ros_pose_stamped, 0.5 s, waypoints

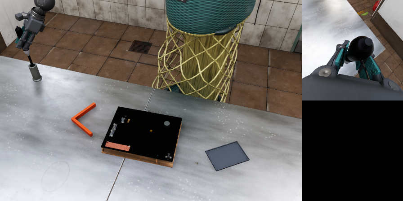R 757 -483 978, 58 -28 -76, -45 -89 -2, 29. Base. Camera 1243 670 1762, -53 -43 -73, -63 78 0
pose: {position: {x: 0.7569, y: -0.4828, z: 0.9783}, orientation: {x: 0.913, y: -0.221, z: 0.336, w: 0.070}}
gripper: {position: 0.0290}
base: {forward: 0.0000, left: 0.0000, turn_left: 0.000}

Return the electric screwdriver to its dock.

pose: {position: {x: 0.7567, y: -0.4831, z: 0.9219}, orientation: {x: 0.913, y: -0.221, z: 0.336, w: 0.069}}
gripper: {position: 0.0000}
